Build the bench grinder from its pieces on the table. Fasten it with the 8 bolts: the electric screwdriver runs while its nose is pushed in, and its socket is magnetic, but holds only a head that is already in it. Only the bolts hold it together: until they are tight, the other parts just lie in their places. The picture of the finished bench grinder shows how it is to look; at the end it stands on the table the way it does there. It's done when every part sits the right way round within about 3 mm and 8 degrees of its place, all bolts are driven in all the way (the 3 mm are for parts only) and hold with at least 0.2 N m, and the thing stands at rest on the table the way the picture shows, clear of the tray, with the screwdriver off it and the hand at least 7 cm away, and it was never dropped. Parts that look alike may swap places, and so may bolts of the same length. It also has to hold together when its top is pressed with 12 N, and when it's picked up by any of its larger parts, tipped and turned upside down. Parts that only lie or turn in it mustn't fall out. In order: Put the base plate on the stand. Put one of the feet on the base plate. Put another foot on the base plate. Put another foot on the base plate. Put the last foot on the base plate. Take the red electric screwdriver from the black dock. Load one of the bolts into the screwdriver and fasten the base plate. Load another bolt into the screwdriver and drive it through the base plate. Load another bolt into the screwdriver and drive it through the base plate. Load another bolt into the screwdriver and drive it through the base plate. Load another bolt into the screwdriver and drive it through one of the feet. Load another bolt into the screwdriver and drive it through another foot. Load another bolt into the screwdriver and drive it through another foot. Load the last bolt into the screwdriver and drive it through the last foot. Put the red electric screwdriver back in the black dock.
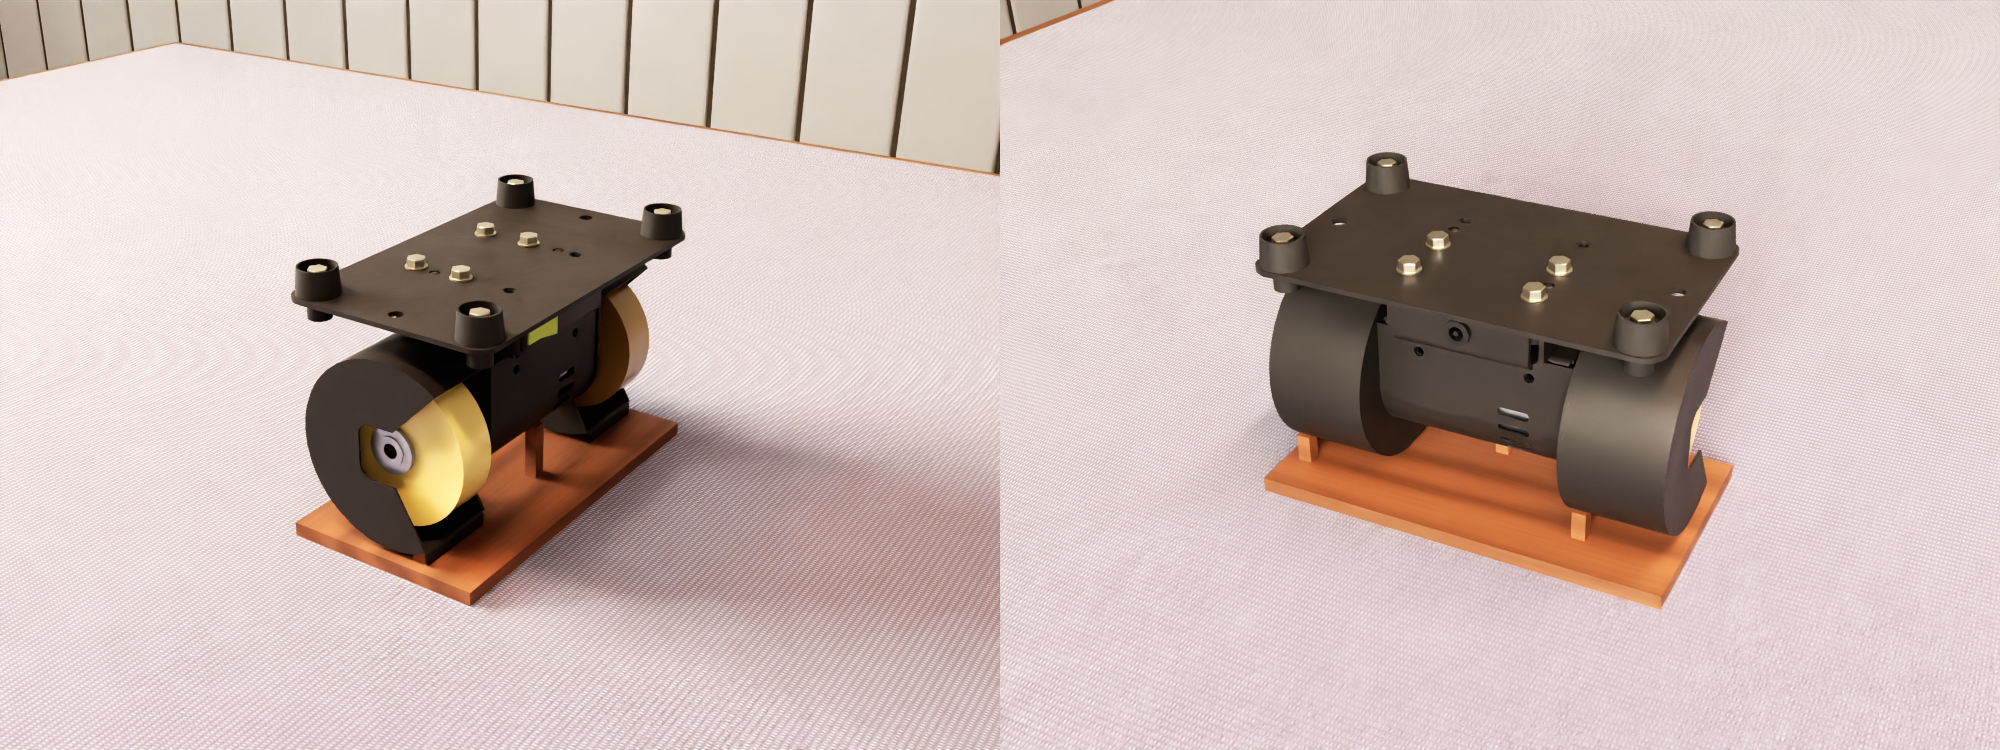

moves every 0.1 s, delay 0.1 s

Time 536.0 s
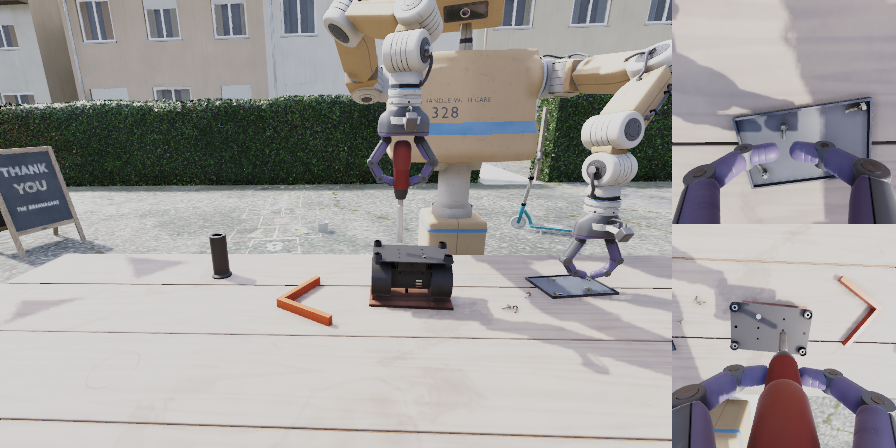C516 R531534418499600504400498507023t500479630i500519630e510449464 L635586422500600499400500503008t500513630i500488630e668480448

R499502502
R499500502
R500499502
R501499501
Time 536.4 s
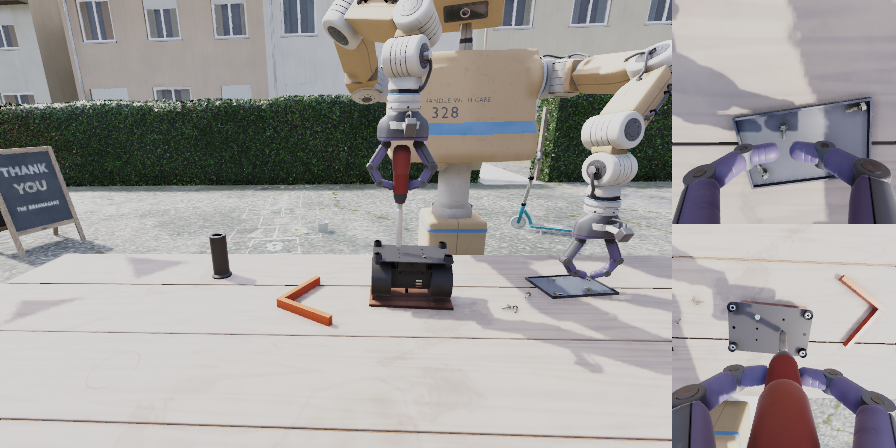C516 R531536418499600504400498507023t500479630i500519630e509449464 L635586422500600499400500503008t500513630i500488630e668480448

R501500501
R500500502
R500499502
hold
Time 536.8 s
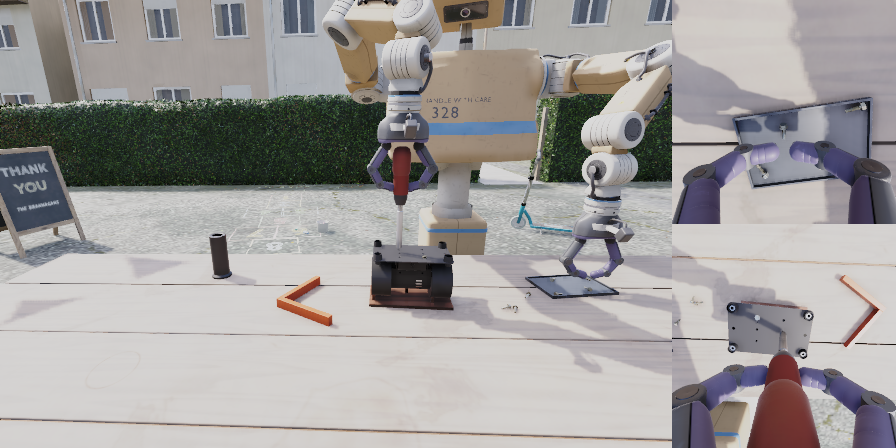C516 R531536418499600504400498507023t500479630i500519630e509450464 L635586422500600499400500503008t500513630i500488630e668480448

hold
hold
hold
hold
Rt500514492
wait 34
R500500502
R501502502
R501503502
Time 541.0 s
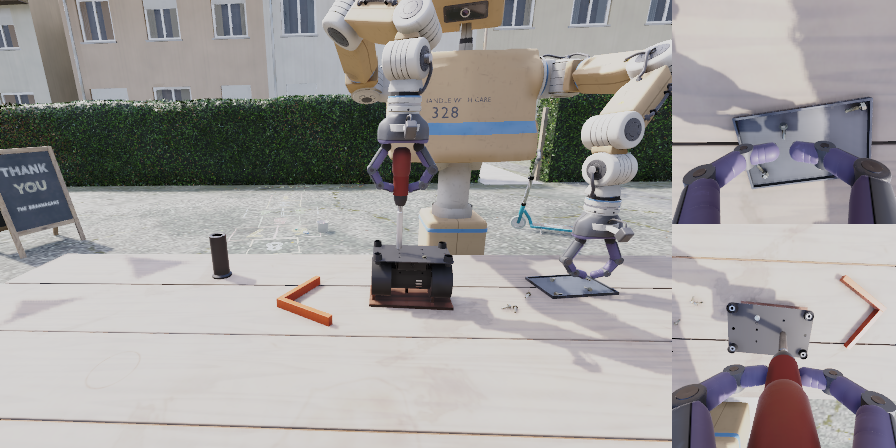C516 R531537418499600504400498507023t500480630i500519630e509450464 L635586422500600499400500503008t500513630i500488630e668480448

R501502502
R500501502
R500500502
hold
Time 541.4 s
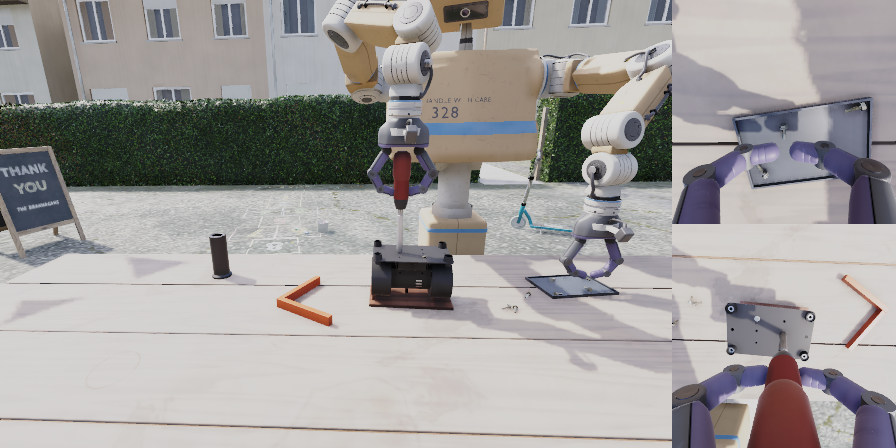C516 R531539418499600504400498507023t500480630i500519630e509451464 L635586422500600499400500503008t500513630i500488630e668480448

R501499502
hold
R500498502
hold
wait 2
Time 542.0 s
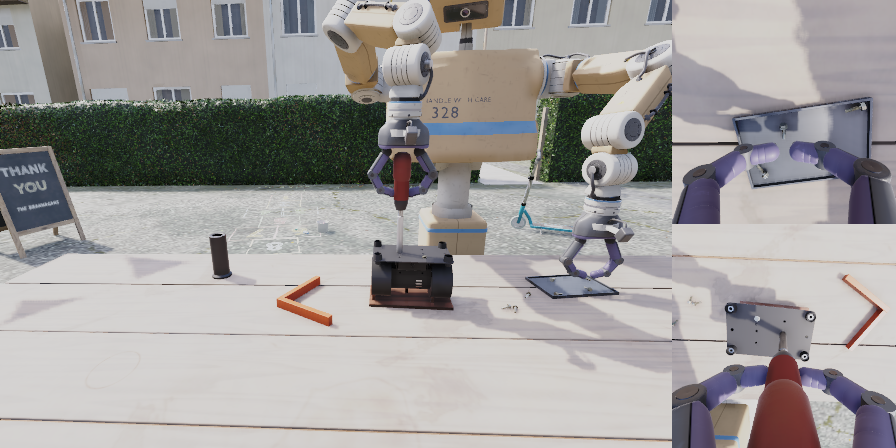C516 R531539418499600504400498507023t500480630i500519630e509451464 L635586422500600499400500503008t500513630i500488630e668480448

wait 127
Ri500479488
hold
hold
hold
hold
hold
hold
hold
hold
hold
hold
hold
hold
hold
hold
hold
hold
hold
hold
hold
hold
hold
hold
hold
hold
hold
hold
hold
hold
hold
hold
hold
hold
hold
hold
hold
hold
hold
hold
hold
hold
hold
hold
hold
hold
hold
hold
hold
hold
hold
hold
hold
hold
hold
hold
hold
hold
hold
hold
hold
hold
hold
hold
hold
hold
hold
hold
hold
hold
hold
hold
hold
hold
hold
hold
hold
hold
hold
hold
hold
hold
hold
hold
hold
hold
hold
hold
hold
hold
hold
hold
hold
hold
hold
hold
hold
hold
hold
hold
hold
hold
hold
hold
hold
hold
hold
hold
hold
hold
hold
hold
hold
hold
hold
hold
hold
hold
hold
hold
hold
hold
hold
hold
hold
hold
hold
hold
R500494502 L500501502
R501489501 L500506502
R500483502500500498500 L501508502
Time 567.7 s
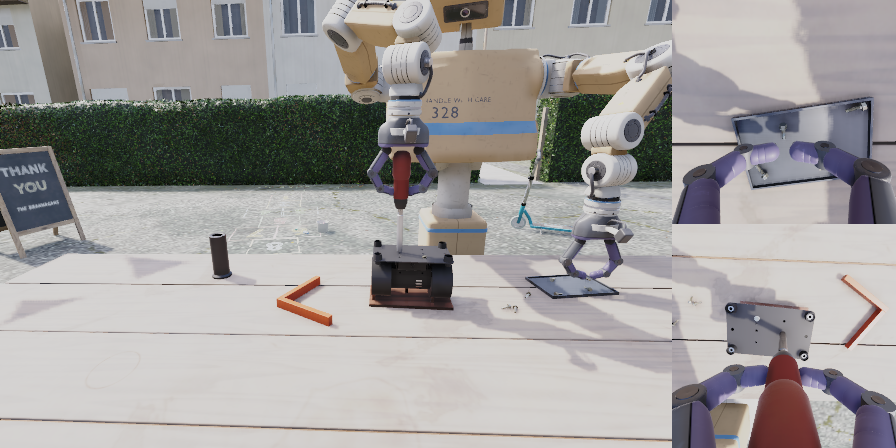C516 R531537418499600504400498507023t500480630i500519630e509450464 L635587422500600500400500503008t500513630i500488630e668481448

R497479503500500497500 L501508503
R492477504499500494500 L500508503500501500500e500512501
R487479503499500490500 L500506502
R482486503500500486500 L500505501
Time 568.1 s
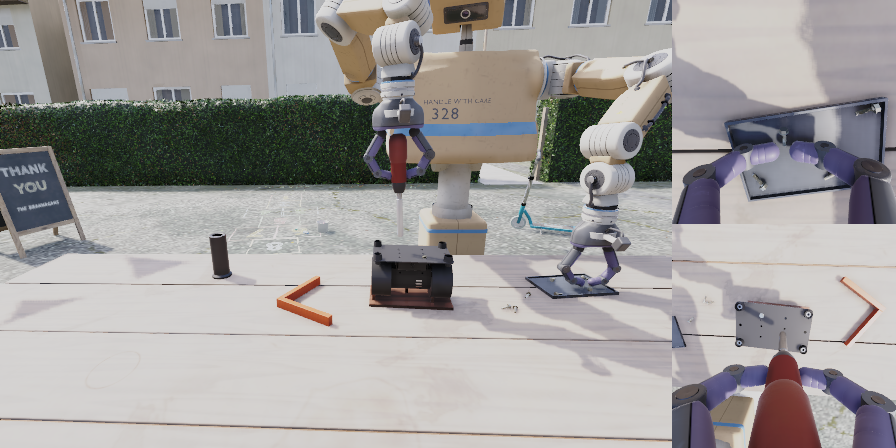C516 R528529419508600502401508507023t500480630i500519630e502447468 L635591423500600500400500504008t500513630i500488630e668485448

R479492502499500484500 L500504501
R477499503499500482500 L500505501
R477503502499500482500 L500506501
R477505501500500482500 L501508501i500499501
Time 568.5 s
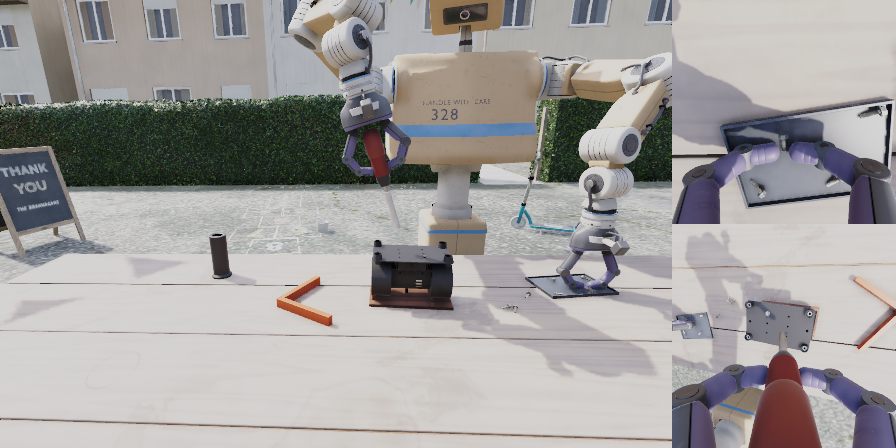C516 R519528419534594501406533506023t500480630i500519630e486452474 L634593423500600500400500503007t500512628i500488629e667487448

R479506501500500483500 L501510501t500499502i500500502
R481507500499501483500 L501510501t500498501i500503500
R482509500499501483500 Lt500494499i500511497
R485511501499500485500 Lt500490496i500517492
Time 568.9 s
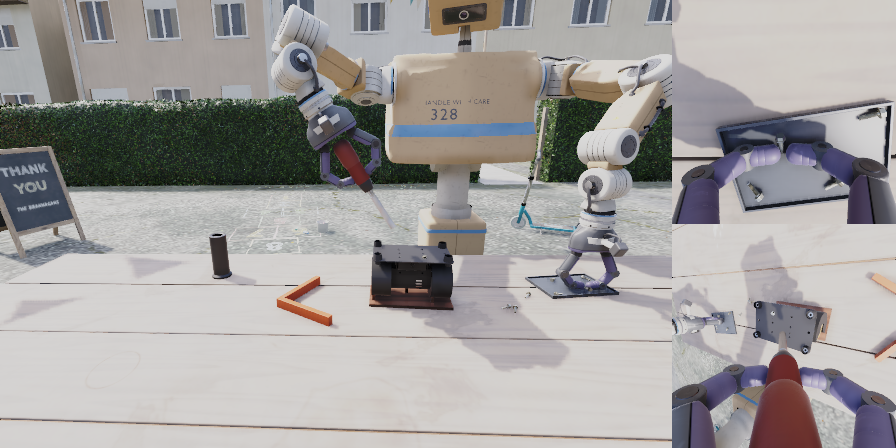C516 R511532419557582499418557506023t500480630i500519630e478460477 L634593423500600499400500504000t500508625i500492626e667487448

R490510502499500487500 Li500515493
R496507502499500491500 Li500515493
R500504502499500494500
hold
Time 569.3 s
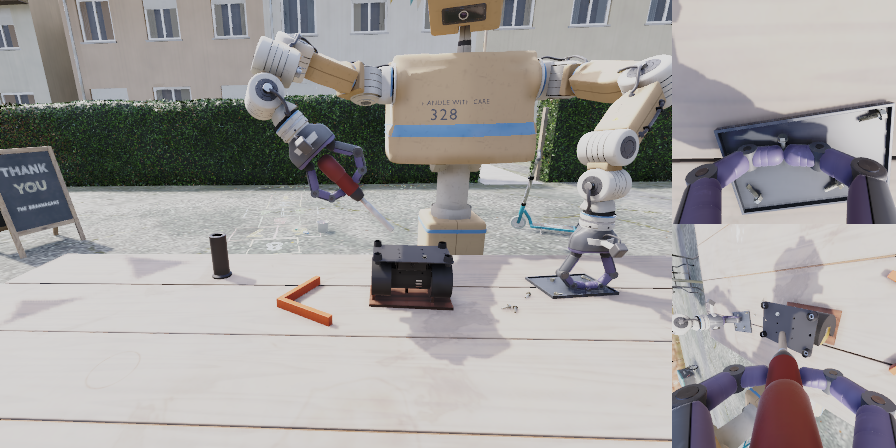C516 R508536420569573499428569505023t500480630i500519630e475467477 L634593423500600499400500504000t500508625i500492625e667487448

hold
L503505503
L503503503
L503500503
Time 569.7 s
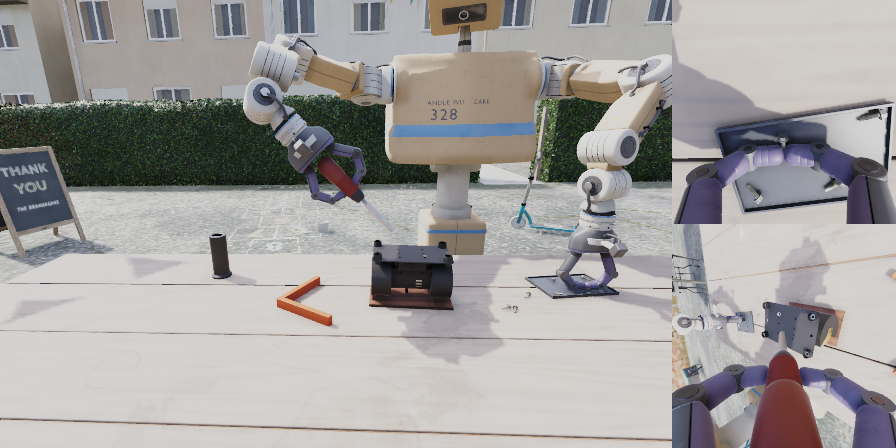C516 R508536420569572498428569505023t500480630i500519630e475467478 L634593423500600499400500504000t500508625i500493626e667487448

L503497503t500491496
L503495503i500514491
L502493502i500515490
R501498502 L501486501i500515489
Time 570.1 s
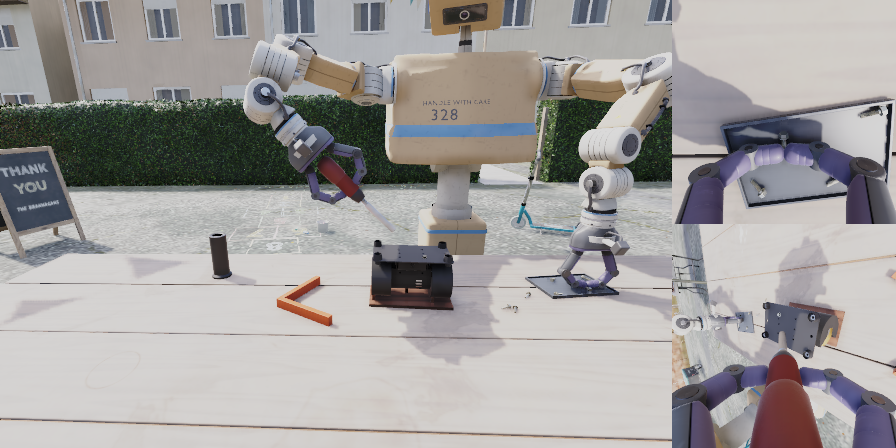C516 R508536419569572498428569505023t500480630i500519630e475467478 L635592423500600500400500504000t500508627i500493628e668486448

L500479500
Ri500478487 L501482500
L501492501
hold
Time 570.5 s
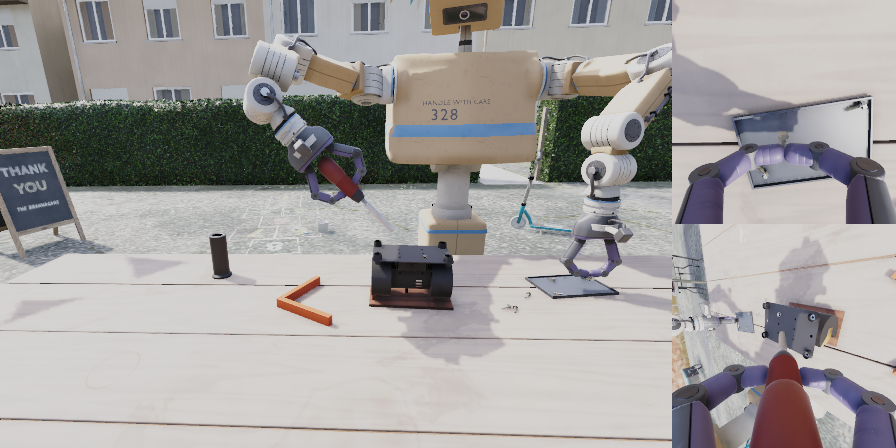C516 R508536419569572498428569505023t500480630i500519630e475467478 L635586423500600500400500503000t500508627i500493628e670481448

hold
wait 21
R502498502 L501498501
R505498502 L501497501500498501500
R507498502 L501494501499494501500
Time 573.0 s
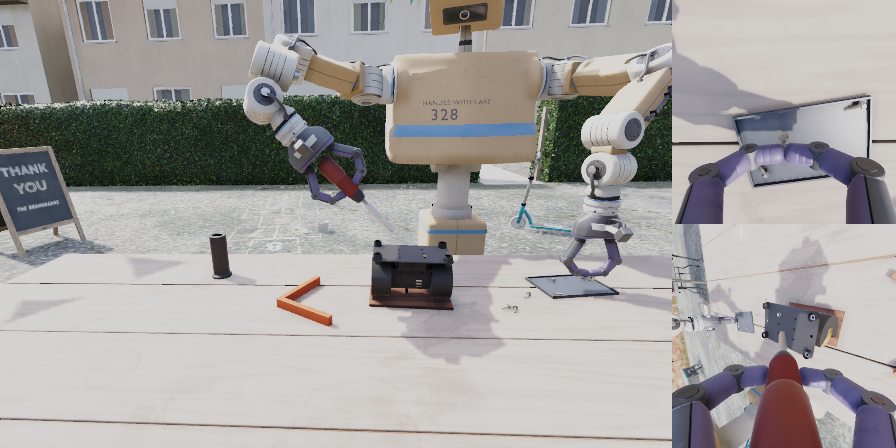C516 R509536419569572498428569505023t500480630i500519630e475467478 L635585423500600500400500502000t500508627i500493628e670481448

R507498501 L500491501498487502500
R508498501 L498489501498480504500
R511499502 L497490501498471506500
R514499503 L496492500499465507500
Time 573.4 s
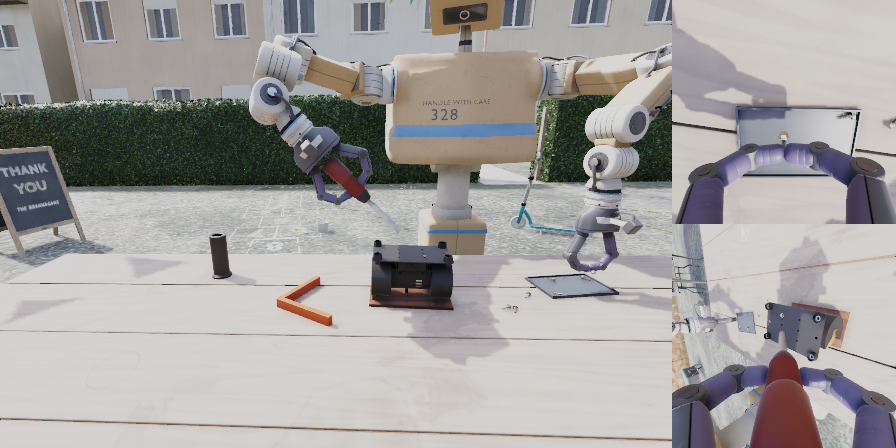C516 R512536419569572499428569505023t500480630i500519630e474468478 L633582422495600496404494473000t500508627i500493628e675481448

R516499502 L495492499499462508500
R517499502 L493493498499462509500
R519499503 L492494499500461510500
R521499502 L492495499501461510500
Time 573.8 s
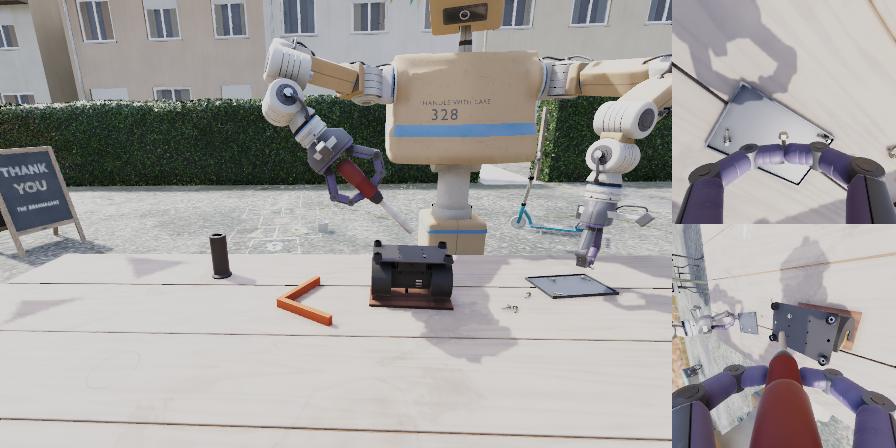C516 R519537419569572499428569505023t500480630i500519630e474469478 L630579422486598490436483425000t500508627i500493628e682484450

R523500501 L492495499501462510500
R524500500 L491496499502462511500
R524500500 L491497498504462512500
R523499500 L491498498505463513500
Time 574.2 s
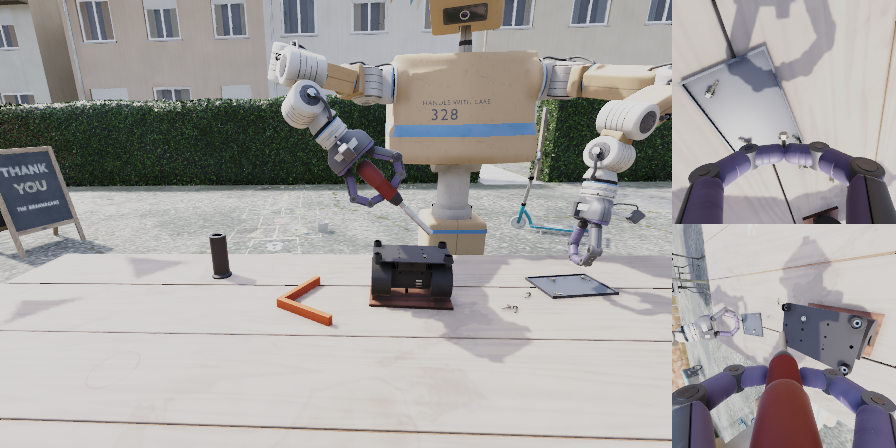C516 R529538419569572499428569505023t500480630i500519630e475471477 L625578420478596483491481402000t500508627i500493628e687490452

R523500500 L490499498505463514500
R522501500 L490499498505464515500i500515488
R522502500 L490498498506463515500
R521502500 L491498498506464515500
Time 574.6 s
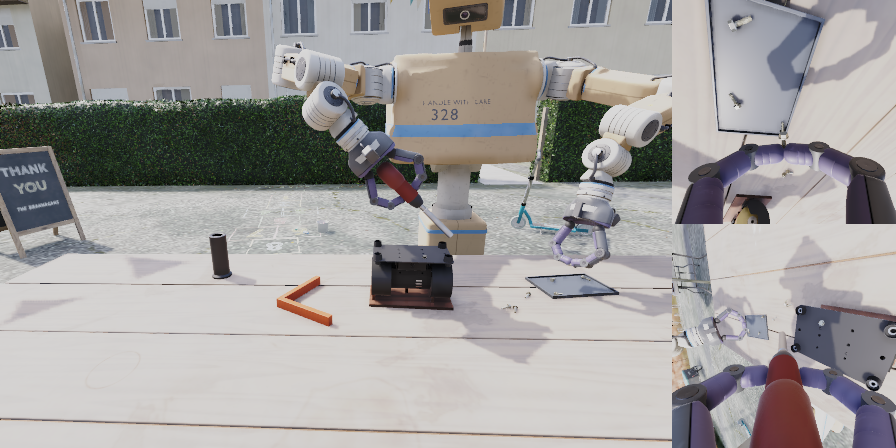C516 R539539418569572499428569505023t500480630i500519630e477473475 L620578419469592477547494412000t500508627i500493628e690496455

R521502500 L490499499507464516500
R521502500 L490498499508465517500e503513507
R522502500 L491498498510466517500
R522502500 L491498498511467518500
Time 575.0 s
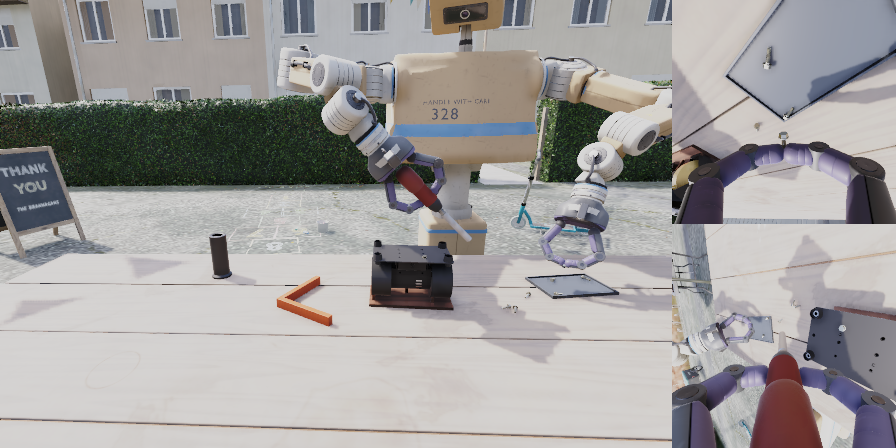C516 R548541417569572498428569505023t500480630i500519630e481474472 L615577418462587470584520450000t500508627i500493628e692502458

R521504501 L490500498511467519500
R521504501 L490500499511467520500
R522505501 L490499499511468520500
R521505501 L490499498511468520500
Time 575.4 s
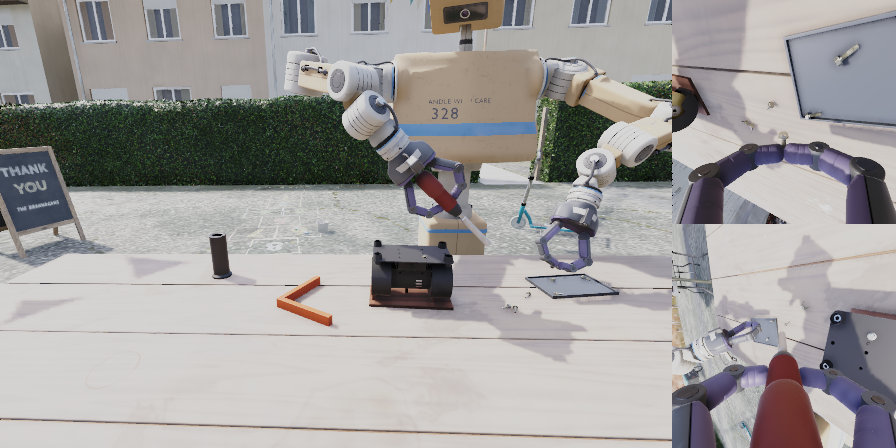C516 R558544417569572499428569505023t500480630i500519630e486477469 L611577416454581464587550501000t500508627i500493628e694511463

R519506500 L490500498512469520500
R518507500 L490500498513471521500
R517507500 L491500499515472523500e499517512
R515507500 L491501499515472524500
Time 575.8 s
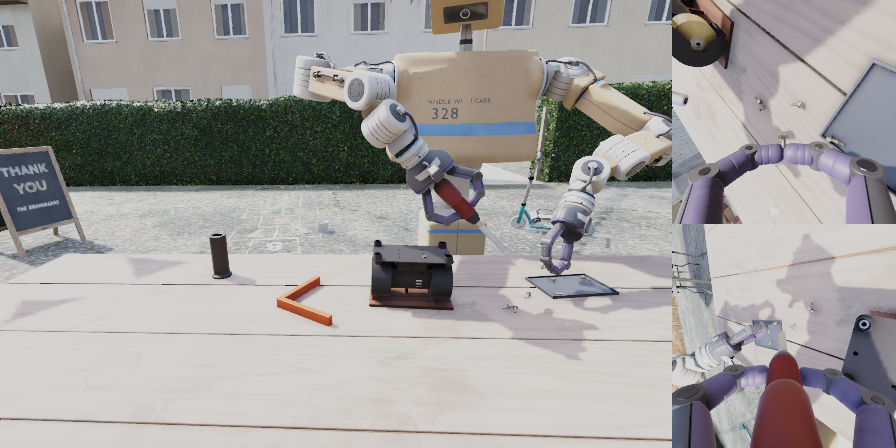C516 R566548416569572499428569505023t500480630i500519630e491480466 L606578415447574458556567548000t500508627i500493628e694519468

R513507500 L490501498515472524500
R512507500 L489500498516472524500
R509506501 L490499499516473524500
R507506502 L490499499516474524500e493517514
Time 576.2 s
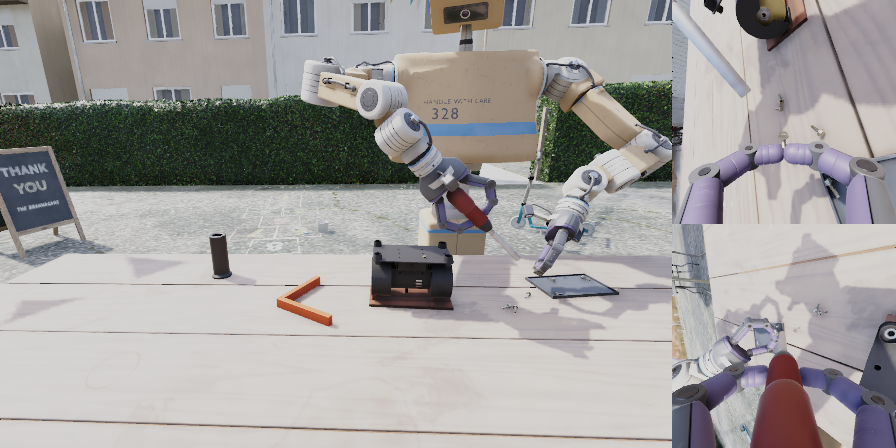C516 R571552415569572499428569505023t500480630i500519630e495482464 L602578413441565452504562579000t500508627i500493628e692528475

R507505502 L490499499514478522500
R506503502 L492499499511483517500
R504501501 L495499500508489512500
R502500501 L497499501504494507500
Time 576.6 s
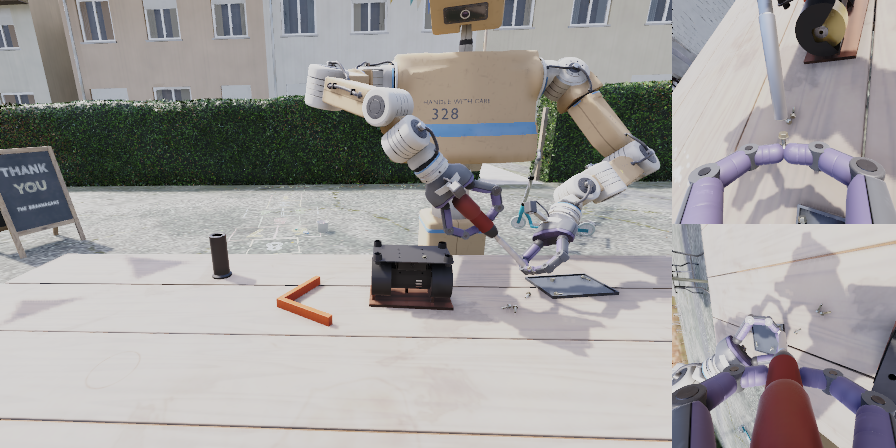C516 R573554415569572498428569505023t500480630i500519630e496484463 L598578412439559448468542585000t500508627i500493628e689533480

R502500502 L498499501502497504500
R502499502 L500498501500499501500
hold
hold
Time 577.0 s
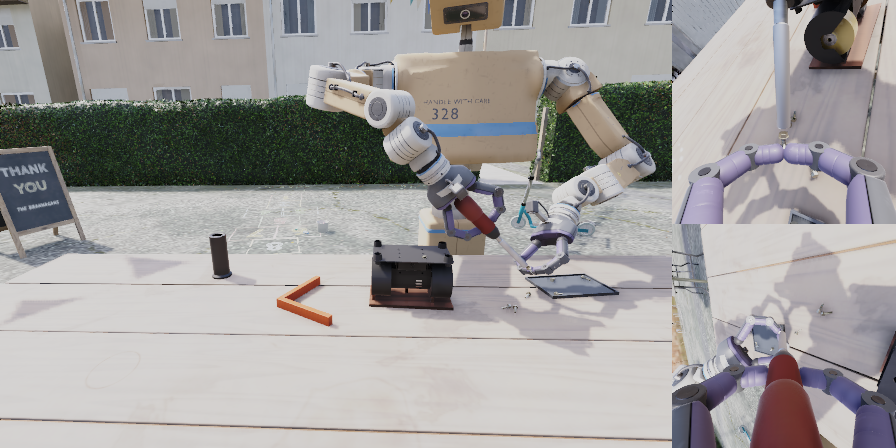C516 R574554415569572498428569505023t500480630i500519630e497484463 L598578412438558447465540585000t500508627i500493628e689534481

hold
hold
hold
hold
Lt500492495
hold
hold
hold
hold
hold
hold
hold
hold
hold
hold
hold
hold
hold
Li500516488
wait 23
Li500516487
hold
hold
hold
hold
hold
hold
hold
hold
hold
hold
hold
R501499502
R502499503
R503499503
R502499502
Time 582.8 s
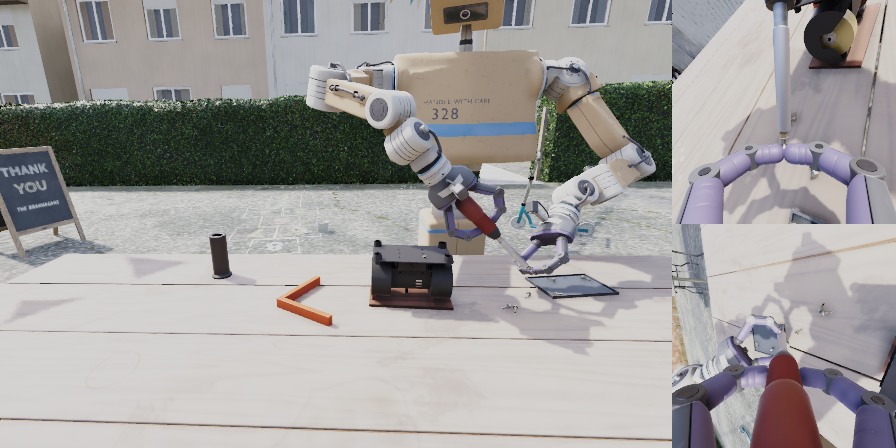C516 R575555416569572498428569505023t500480630i500519630e497485463 L598578412438558447465540585000t500508627i500493628e689534481

R501499501
R500499500
R501499500499499500500
R501498501496496500500
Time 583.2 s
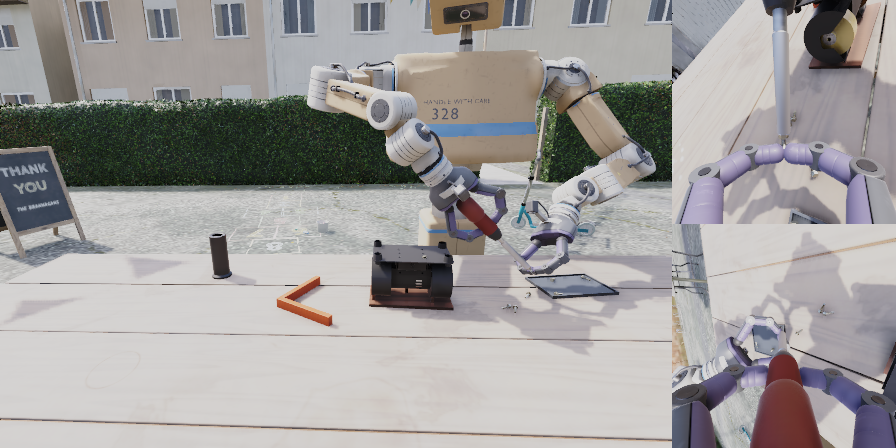C516 R575555415569572498428569504023t500480630i500519630e498485463 L598578412438558447465540585000t500508627i500493628e689534481

R501498502495496500500
R500498502501501500500
R500499502506506500500 Lt500492496
R500498501508508500500
